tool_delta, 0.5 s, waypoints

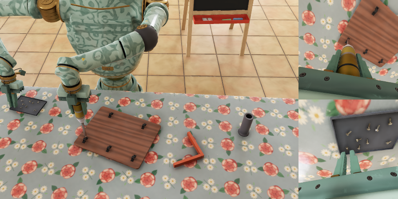R -655 984 954, -4 95 -32, 99 -1 -16, 10. L -282 827 765, 0 100 -1, 100 0 -8, 37. Base. Camera 1012, -1 71 71, 100 1 0

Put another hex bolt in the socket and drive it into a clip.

R500500500 L502503507500500500490 B500500500
